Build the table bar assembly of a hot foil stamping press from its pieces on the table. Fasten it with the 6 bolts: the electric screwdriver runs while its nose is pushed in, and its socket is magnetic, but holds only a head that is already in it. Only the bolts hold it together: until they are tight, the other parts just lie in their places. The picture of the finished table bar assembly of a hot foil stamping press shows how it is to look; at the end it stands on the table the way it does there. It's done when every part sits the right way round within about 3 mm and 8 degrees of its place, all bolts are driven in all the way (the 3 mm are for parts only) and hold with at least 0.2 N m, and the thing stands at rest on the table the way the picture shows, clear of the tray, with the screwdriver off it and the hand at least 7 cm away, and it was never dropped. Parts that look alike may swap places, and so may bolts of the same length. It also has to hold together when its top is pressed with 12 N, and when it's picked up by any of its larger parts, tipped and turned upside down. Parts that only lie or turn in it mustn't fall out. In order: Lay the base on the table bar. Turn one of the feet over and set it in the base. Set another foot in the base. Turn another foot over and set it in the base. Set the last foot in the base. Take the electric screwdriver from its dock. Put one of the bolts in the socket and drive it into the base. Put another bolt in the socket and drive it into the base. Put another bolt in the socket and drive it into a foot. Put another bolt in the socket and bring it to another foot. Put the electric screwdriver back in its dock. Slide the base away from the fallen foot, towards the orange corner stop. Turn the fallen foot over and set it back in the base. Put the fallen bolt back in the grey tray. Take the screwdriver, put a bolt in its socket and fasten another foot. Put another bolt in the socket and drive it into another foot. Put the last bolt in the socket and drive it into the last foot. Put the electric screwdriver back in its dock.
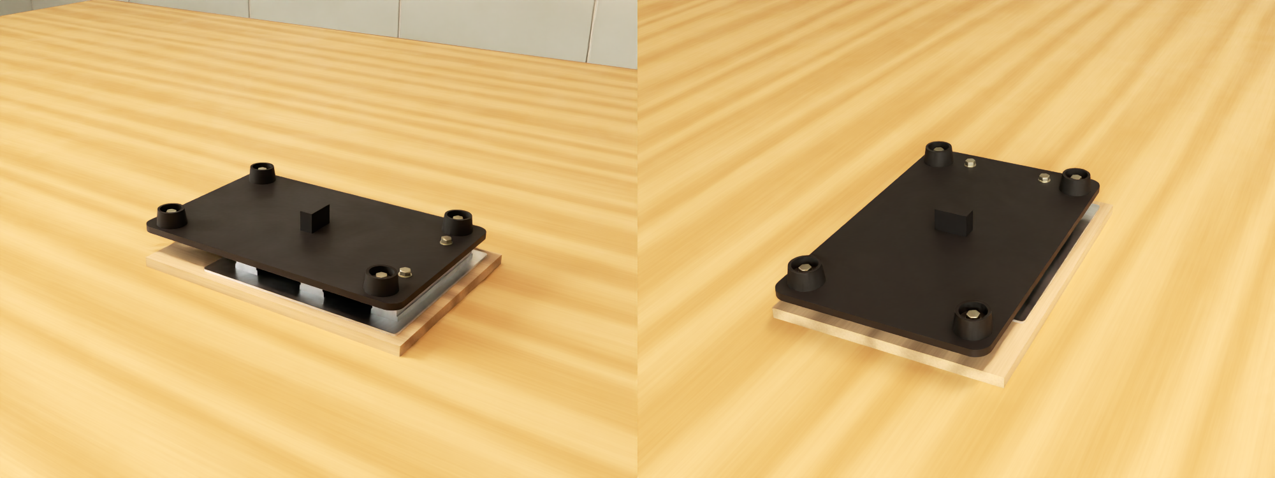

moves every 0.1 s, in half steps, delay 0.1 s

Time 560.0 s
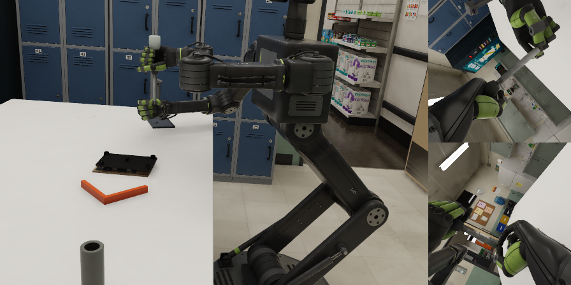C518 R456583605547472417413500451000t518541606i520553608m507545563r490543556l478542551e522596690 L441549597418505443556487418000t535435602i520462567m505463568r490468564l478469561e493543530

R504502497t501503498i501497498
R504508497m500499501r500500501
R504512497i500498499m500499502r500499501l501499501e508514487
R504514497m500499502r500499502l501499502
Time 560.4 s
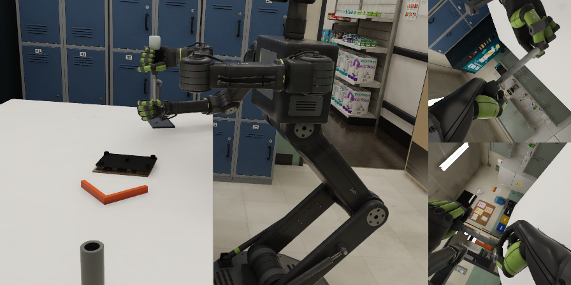C518 R456584605548471417413500451000t518540606i519553608m507545563r490543556l478542551e522597689 L441550597418505443556487418000t534435602i520462567m505463568r491468564l479469561e493543530

R504514497t500502499m500500502e508514485
R502512498m500500502 Lt499497498
R502510498t499501499m500500502r500500501l500500501
Re503508493
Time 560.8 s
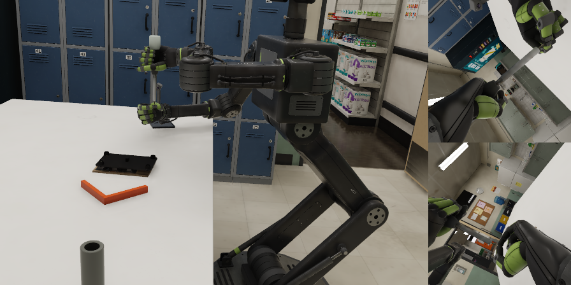C518 R456588605547471417413500451000t518541606i519553607m507544566r490542558l479541553e524600686 L441549597418505443556488418000t534435602i520462567m505463568r491468564l479469561e493543530

R502496500m500500501r500499501
hold
Rl501499501 Li500492489l499490487
hold
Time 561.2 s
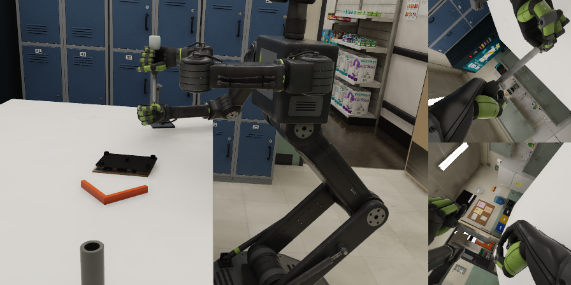C518 R456588605548472417413500451000t518541606i519552607m507544567r490541560l479540555e524601686 L441549597418505443556488418000t534435602i519461568m505463568r491468564l478469561e493543530

hold
Rm500500501
Li501493489
R502498498t500501500
R502498498500502500500
Lt500497498i502493489
hold
Rr500500501 Lr499489490
